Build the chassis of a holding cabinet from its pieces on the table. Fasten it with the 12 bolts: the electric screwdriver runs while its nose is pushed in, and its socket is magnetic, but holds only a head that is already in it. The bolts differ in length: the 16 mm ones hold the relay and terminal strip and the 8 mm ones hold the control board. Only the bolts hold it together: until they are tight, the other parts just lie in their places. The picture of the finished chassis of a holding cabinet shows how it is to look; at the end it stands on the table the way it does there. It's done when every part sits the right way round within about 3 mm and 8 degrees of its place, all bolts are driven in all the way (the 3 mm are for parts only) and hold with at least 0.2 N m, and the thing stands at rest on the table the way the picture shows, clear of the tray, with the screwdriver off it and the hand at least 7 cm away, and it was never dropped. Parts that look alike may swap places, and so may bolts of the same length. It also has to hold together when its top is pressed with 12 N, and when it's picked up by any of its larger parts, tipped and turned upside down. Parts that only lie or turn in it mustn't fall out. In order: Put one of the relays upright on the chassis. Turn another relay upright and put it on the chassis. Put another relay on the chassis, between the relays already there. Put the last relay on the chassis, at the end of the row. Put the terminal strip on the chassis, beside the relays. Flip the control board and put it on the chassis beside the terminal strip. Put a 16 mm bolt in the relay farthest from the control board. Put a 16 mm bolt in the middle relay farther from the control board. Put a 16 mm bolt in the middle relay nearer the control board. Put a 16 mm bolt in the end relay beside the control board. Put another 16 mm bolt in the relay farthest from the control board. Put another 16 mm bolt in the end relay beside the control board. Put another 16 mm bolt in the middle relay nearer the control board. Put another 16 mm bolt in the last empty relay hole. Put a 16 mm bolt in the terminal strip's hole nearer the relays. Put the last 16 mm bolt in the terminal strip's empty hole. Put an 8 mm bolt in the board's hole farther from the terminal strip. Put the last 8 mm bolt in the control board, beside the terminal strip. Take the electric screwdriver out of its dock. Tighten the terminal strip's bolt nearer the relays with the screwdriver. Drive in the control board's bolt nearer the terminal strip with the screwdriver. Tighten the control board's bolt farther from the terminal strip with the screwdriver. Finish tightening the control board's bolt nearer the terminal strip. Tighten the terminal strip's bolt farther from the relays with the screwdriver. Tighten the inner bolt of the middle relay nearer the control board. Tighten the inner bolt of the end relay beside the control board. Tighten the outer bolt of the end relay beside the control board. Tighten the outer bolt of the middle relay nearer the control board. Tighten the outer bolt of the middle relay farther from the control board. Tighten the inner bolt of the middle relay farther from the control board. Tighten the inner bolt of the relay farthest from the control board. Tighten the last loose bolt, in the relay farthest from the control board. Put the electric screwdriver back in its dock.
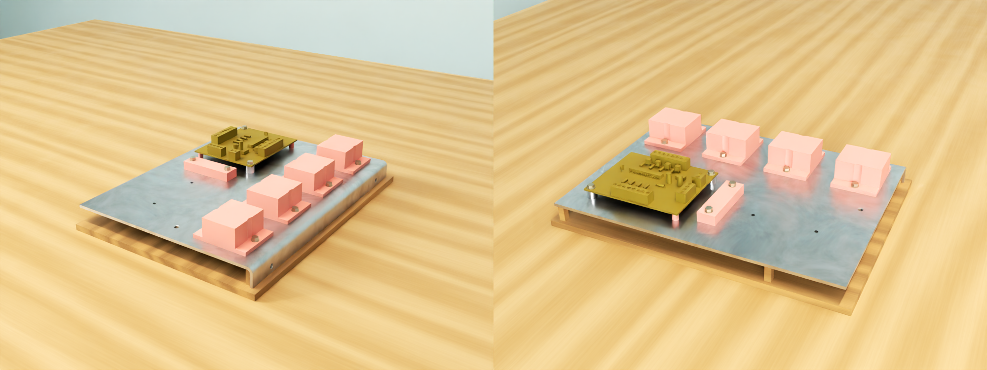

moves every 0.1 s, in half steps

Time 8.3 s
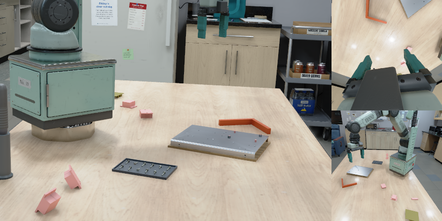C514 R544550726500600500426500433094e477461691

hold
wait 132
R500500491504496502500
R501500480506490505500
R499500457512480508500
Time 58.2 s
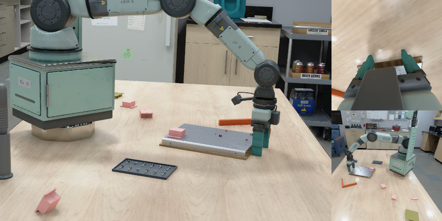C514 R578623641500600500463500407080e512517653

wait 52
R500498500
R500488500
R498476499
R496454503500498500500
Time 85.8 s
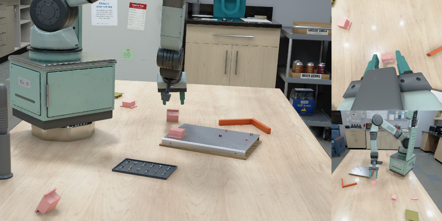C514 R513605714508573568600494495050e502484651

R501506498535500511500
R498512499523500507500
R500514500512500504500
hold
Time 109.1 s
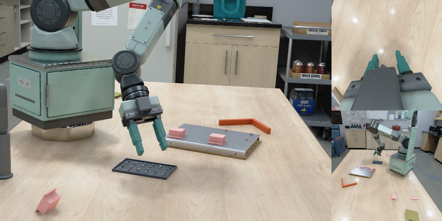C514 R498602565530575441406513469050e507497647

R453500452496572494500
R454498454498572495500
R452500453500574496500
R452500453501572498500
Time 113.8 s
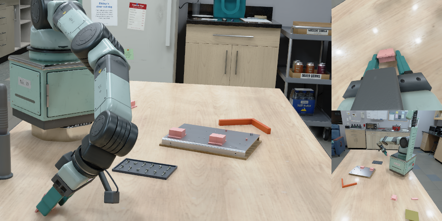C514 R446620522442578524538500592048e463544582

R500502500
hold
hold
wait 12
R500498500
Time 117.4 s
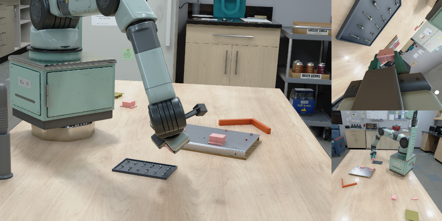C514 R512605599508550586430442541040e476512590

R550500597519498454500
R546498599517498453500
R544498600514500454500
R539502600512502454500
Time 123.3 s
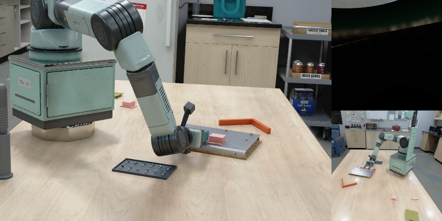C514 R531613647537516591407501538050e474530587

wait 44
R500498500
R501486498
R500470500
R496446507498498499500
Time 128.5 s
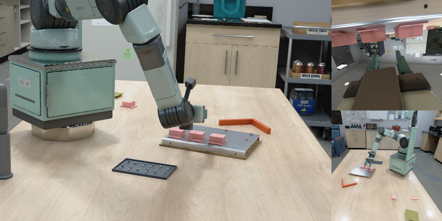C514 R529600659527525593404508526050e478513591

R473498603472470488500
R471500602471468490500
R471500602473468491500
R467498602474470489500
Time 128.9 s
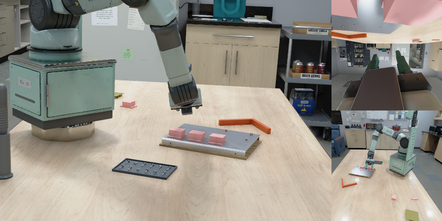C514 R523600681508543590402519500050e488503604

R460498603474470489500
R456500597473470491500
R456502592473470491500
R453500593474470489500
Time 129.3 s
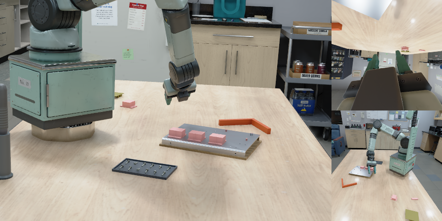C514 R514600703492560580407523473050e497494621

R451498594474472489500
R447498592473472491500
R444500590473470491500
R443500588474470489500
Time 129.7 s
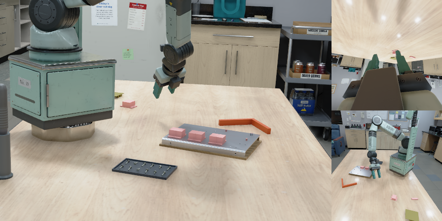C514 R504600721482574565416523451050e501484649

R445500582476472490500
R442498585476472490500
R441500582473472491500
R435508581473470491500
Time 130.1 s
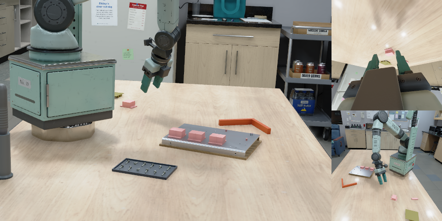C514 R490600742475587542432515428050e493475685

R435516575476472490500
R435526572476472490500
R436538571476474490500
R447552556481478493500
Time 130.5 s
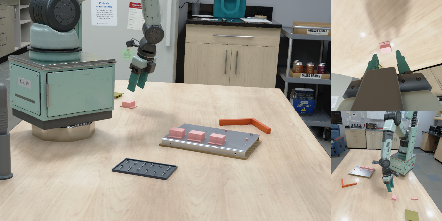C514 R478604757475594522447506415050e474476716

R465558538487484494500
R482548518493492496500
R493532505
R500516500
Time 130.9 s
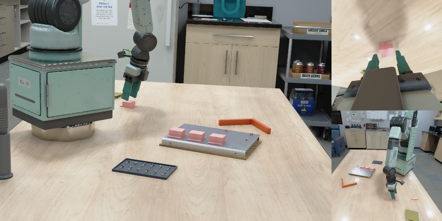C514 R471616764476596511456500410050e469485727

hold
hold
hold
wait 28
R500506500
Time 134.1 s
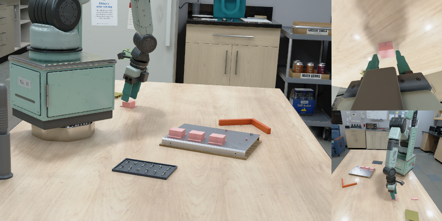C514 R471616763476596512456500410050e470485727

R500514500
R501520498
R499524497
R500520500
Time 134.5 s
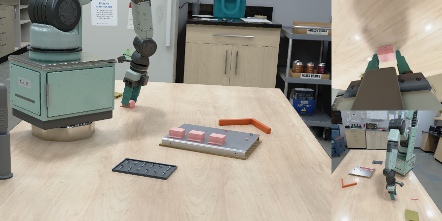C514 R471620763476596512456500410050e471488728

R499510502
R500504500501500498479
hold
R500500500
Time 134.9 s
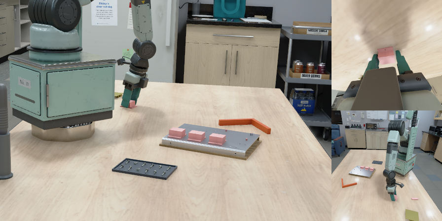C514 R471622763477597512456501410046e472489729

hold
hold
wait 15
R500496500
R500484500
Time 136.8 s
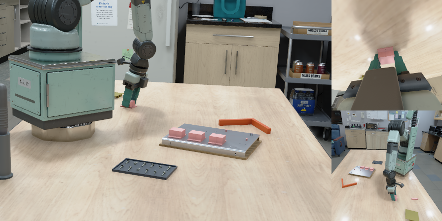C514 R471621763477597512456501410040e472489728

R506468496500502500500
R521448486498508499500
R538438472499514502500
R561444454499522502500
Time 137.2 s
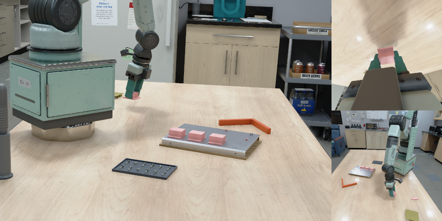C514 R476611760478597513451501413040e470480723

R574458441500528500500
R578474434500530500500
R581486429500530500500
R580496426500530500500
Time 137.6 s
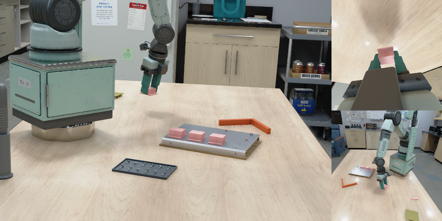C514 R493605746481597518433500426040e478474711

R581500424500530500500
R576500424500528500500
R575500421498528499500
R572500420498530499500
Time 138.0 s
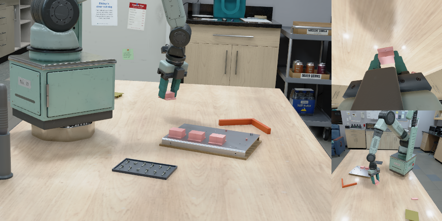C514 R510605728486597521418500443040e486474699

R570500419500530500500
R565500419500528500500
R564500418500528500500
R564500413500530500500
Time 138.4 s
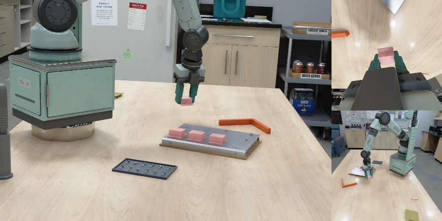C514 R524604710491597524407500463040e493476687

R559502413500528500500
R559502409500528500500
R558500411500528500500
R556500407498528499500
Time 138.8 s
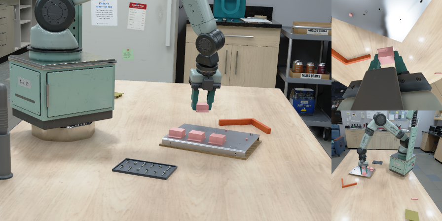C514 R537605690496597526401500484040e497478676

R548500408499528497500
R548500405501528498500
R546500404500528500500
R544502399500528500500
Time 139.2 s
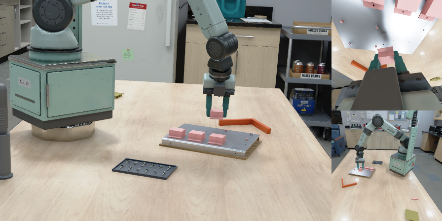C514 R548605669502597526400500505040e501482665

R544500399500528500500
R542500398500528500500
R536504402500528500500
R531512406498526499500
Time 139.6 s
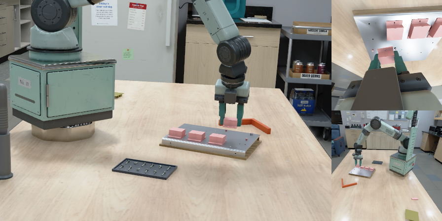C514 R556605646507597525404500527040e504487654

R524524425498520499500
R514536449500514500500
R506538474
R504528493499502497500
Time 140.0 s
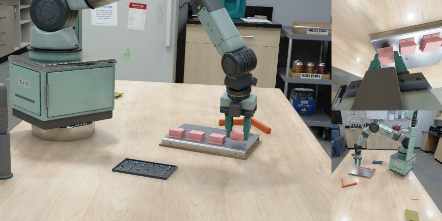C514 R560612635509597524407500537040e506495648

R502518496
R500508500500500500500
hold
hold
hold
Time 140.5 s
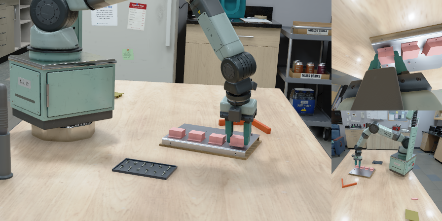C514 R560614634510597524407501537040e507497647

hold
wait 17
R500502500501500503500
R500504500
R500504500
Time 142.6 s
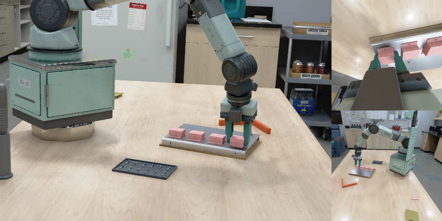C514 R560615634509597524407499537040e507498647

R501504498
R501504498
R500504500
R500504500
